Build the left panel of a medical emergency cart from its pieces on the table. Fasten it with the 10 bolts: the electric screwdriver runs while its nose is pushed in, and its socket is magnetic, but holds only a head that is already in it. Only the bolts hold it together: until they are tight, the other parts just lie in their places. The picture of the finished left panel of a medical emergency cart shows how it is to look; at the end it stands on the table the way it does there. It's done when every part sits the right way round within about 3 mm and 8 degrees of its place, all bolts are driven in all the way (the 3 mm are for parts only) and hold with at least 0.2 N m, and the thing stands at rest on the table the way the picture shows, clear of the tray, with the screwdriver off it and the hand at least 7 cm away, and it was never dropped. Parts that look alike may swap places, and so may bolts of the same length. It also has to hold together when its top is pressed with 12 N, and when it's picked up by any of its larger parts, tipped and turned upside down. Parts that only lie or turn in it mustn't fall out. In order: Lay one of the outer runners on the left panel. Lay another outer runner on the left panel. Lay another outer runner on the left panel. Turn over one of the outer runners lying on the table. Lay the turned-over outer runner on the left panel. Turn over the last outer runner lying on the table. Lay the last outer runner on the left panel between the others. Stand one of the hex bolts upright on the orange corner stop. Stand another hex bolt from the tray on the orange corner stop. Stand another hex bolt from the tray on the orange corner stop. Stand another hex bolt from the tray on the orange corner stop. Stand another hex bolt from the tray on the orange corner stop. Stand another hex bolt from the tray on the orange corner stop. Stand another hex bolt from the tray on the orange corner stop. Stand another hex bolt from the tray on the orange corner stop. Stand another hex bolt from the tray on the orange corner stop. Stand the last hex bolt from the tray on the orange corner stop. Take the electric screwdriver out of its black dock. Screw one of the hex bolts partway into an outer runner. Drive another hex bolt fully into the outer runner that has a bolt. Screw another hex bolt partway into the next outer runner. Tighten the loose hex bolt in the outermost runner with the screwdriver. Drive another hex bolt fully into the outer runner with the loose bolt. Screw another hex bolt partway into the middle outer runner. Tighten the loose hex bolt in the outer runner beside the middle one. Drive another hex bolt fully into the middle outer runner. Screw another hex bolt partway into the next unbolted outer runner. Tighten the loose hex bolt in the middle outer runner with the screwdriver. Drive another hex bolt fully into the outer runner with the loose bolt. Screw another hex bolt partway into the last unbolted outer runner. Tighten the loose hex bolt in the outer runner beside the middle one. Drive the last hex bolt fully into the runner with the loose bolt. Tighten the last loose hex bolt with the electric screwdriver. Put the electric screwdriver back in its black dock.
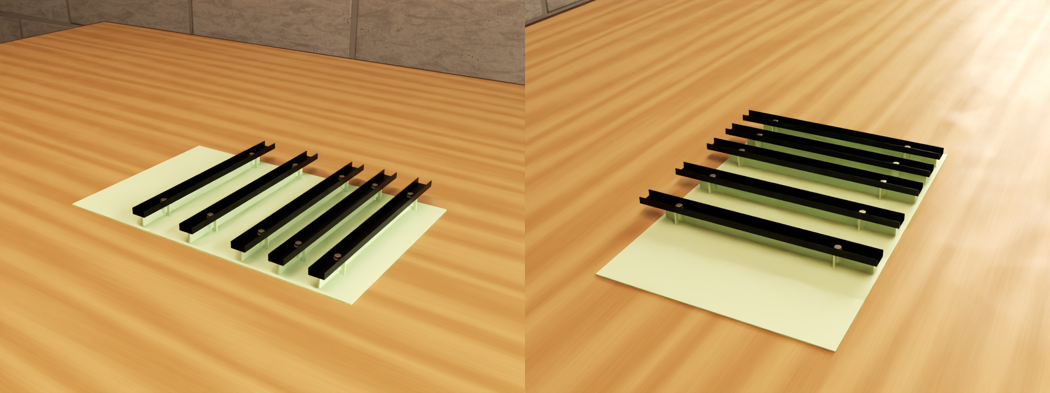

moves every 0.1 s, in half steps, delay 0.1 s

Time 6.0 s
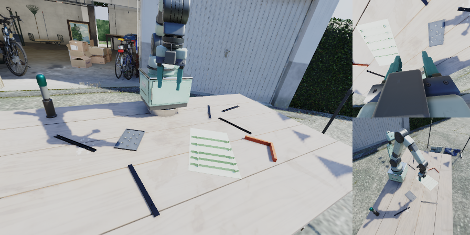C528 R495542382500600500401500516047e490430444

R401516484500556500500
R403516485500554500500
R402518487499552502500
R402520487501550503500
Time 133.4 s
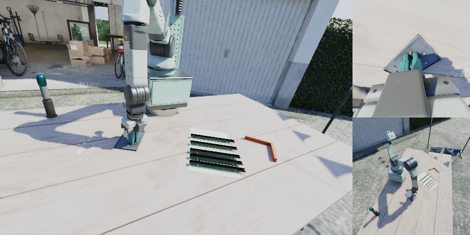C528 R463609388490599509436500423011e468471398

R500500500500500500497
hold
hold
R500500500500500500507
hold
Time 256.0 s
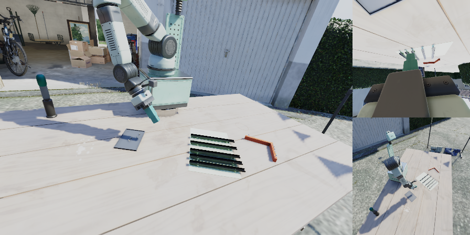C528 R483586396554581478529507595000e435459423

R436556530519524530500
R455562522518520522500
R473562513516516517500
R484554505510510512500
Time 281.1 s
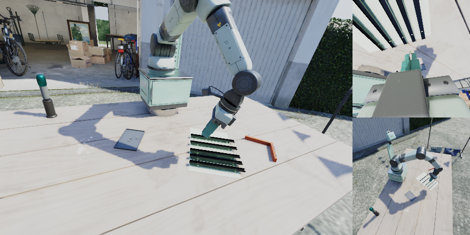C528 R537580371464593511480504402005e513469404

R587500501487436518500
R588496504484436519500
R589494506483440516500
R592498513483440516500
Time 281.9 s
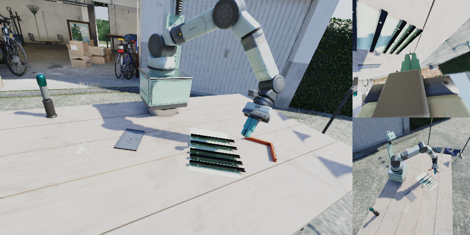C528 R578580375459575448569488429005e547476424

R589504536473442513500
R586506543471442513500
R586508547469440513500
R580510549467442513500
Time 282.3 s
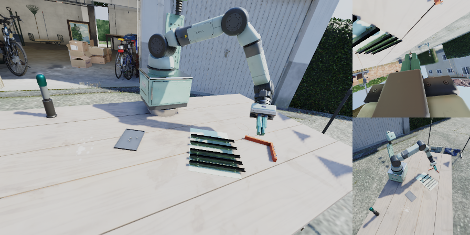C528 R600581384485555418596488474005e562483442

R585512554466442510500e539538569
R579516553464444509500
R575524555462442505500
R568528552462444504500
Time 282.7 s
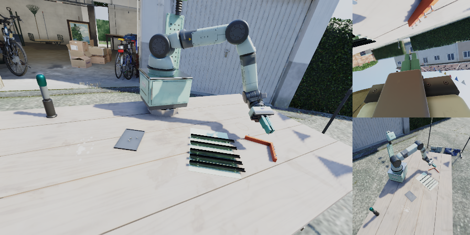C528 R618584396521530407598494520005e570493458

R564532550466450501500
R551540541480470499500
R536546527
R521544511
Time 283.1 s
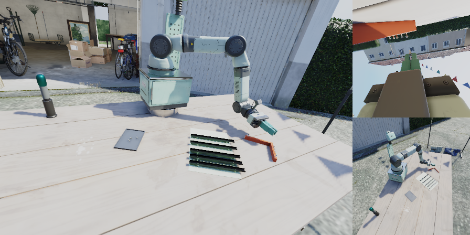C528 R630593405543516411590500543005e574508466

R512536499500500500500
R504526496
R502518496
R501510498
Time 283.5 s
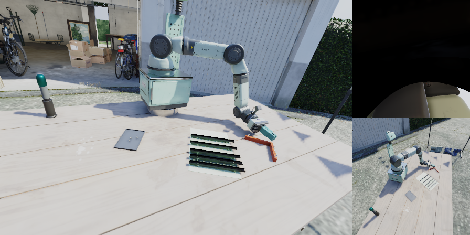C528 R631599405543516411590500543005e575514466

R501506498e500506491
hold
hold
R500500500
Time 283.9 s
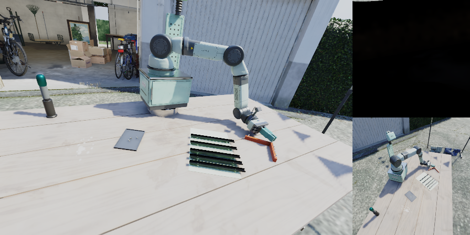C528 R631600405542516411590500543005e574516465

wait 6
R500500500500500500514
R500500500500500500506
hold
hold
R500500500500500500497
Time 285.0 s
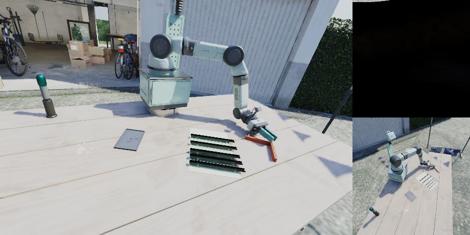C528 R631600405543516411590500543012e574516465

hold
hold
R500500500500500500497
hold
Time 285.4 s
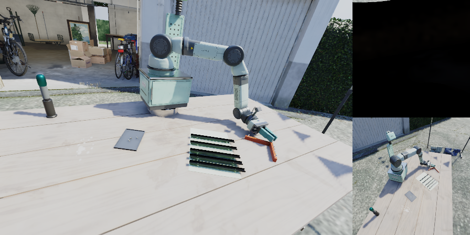C528 R631600405542516411590500543016e574516465

hold
hold
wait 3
R500500500500500500503
hold
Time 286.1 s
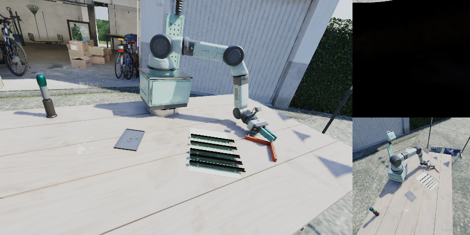C528 R631600405542516411590500543013e574516465

R500500500500500500497
hold
hold
hold
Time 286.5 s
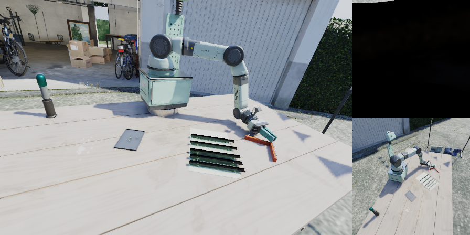C528 R631600405542516411590500543013e574516465

hold
hold
R500500500500500500503
hold
R500500500500500500497
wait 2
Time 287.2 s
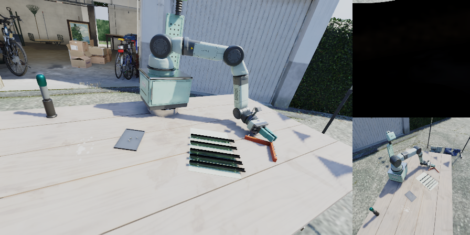C528 R631600405542516411590500543011e574516465

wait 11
R500498500
R495484506504500502500
R487468509509500504500
R470466487526502511500
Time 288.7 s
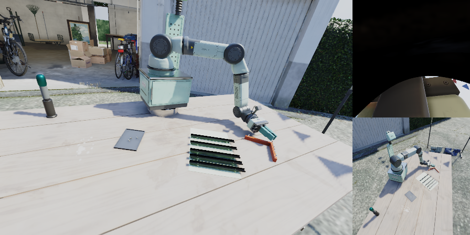C528 R631598406542518411590500543011e574514465

R450470457545504518500
R432476444548504520500
R422482441545504518489
R418490441539504515500
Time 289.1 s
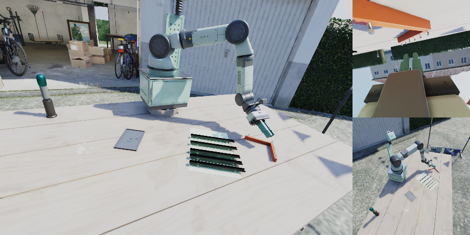C528 R616591395536552422591498540011e566485450

R416494440536504513500
R413494441531504513500
R408494438530504513500
R408496447526504511500
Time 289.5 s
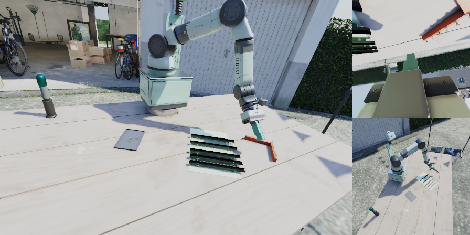C528 R600590384529570435593497538000e556475439

R404498450523504512500
R404500459521502511500
R397498460521504511500
R396500466520504510500
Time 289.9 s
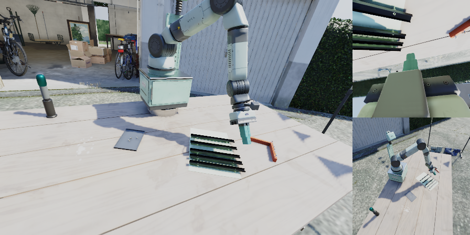C528 R578589374521583448594498535000e544467428

R397500473518502509500
R395500477517502506500
R391502481514502507500
R394502483513502506500
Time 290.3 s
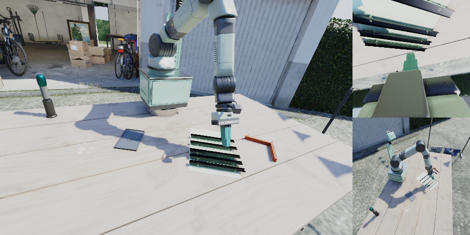C528 R555589368515590459595499533000e529462418

R397500487511502505500
R395500495507502504500e405488462
R391504504
R390504510e365498461
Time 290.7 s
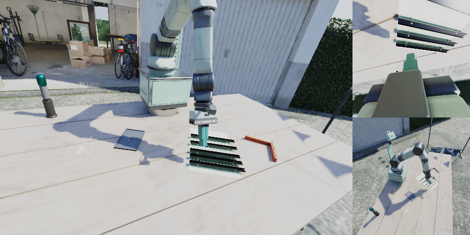C528 R528590367512593465595500531000e504458408

R394502512e360502472
R394502516
R402504522e374506497
R396504529e360512508
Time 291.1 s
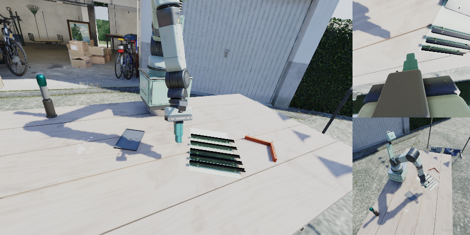C528 R509590370512593465595500532000e483458405

R392504533e355516521
R396508538e359522532
R407514543e366530540
R414522551e369542548
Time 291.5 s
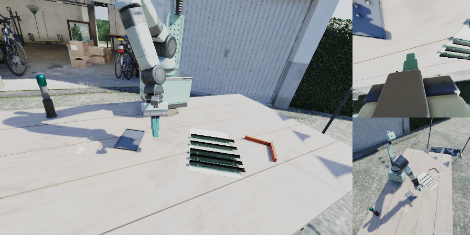C528 R486591378512593465595500532000e452462410

R418530557e368554557
R432536551e384562554
R454538538e411566545
R472538524e433566531
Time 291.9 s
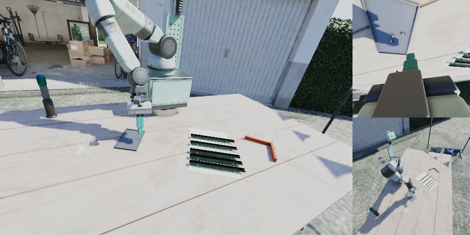C528 R470598389512593464595500532000e424473421

R486534511e454558520
R495526502
R498520499e482534504
R500512500
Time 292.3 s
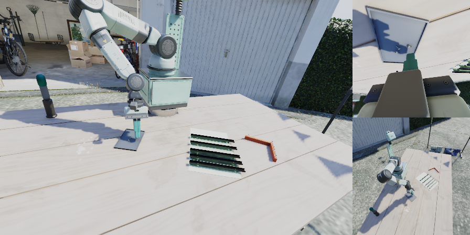C528 R468605391512593464595500532000e413485426

R499506502e487518509
R499504502
hold
hold
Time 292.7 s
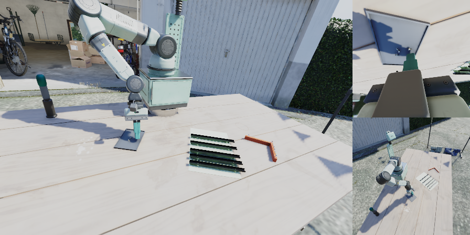C528 R467606391512593464595500531000e410489428

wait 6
R499506502
R498512504
R499512502
hold
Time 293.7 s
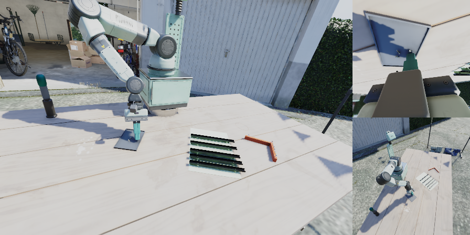C528 R467608392512593464595500531000e410491428

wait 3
R499500502
R497500510
R496502516
R494500517e483512521
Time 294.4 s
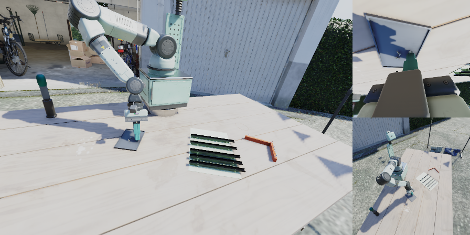C528 R467608393512593464595500532000e409492429

R492500516
R496500513e482512522
R497500510
R497500505e491508513
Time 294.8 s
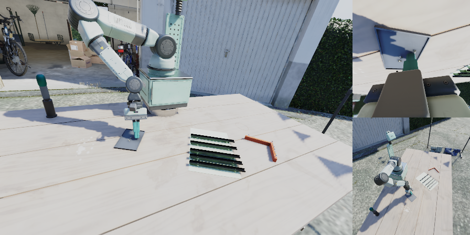C528 R466608396512593465595500531000e405494433

hold
hold
hold
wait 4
R501486494
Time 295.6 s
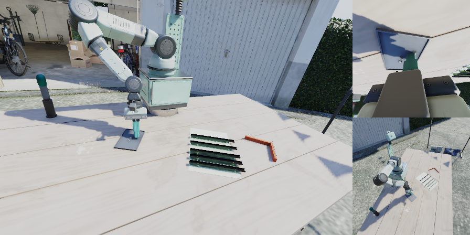C528 R465608397512593464595500531000e405495434

R502466487
R502442483506504501500
R498424481514508503540
R489430481521510504540
